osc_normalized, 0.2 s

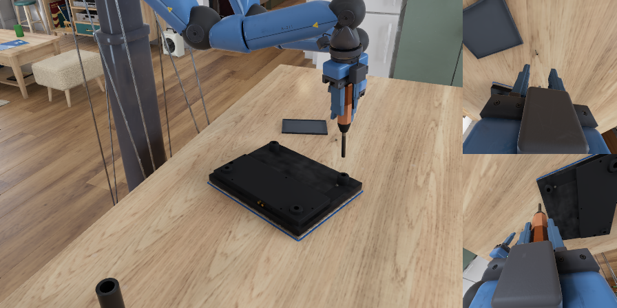R 629 6 227, 4 14 -99, -37 -92 -15, 31. L 553 216 90, -2 -7 -100, 100 -2 -2, 40. Base. Camera 923 -855 638, -51 69 -52, 82 58 -4

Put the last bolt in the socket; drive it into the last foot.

[0.107, -0.077, -0.004, -0.140, 0.052, -0.062, 1.00, -0.002, -0.001, 0.003, 0.079, -0.021, 0.023, 0.15, 0.000, 0.000, 0.000]
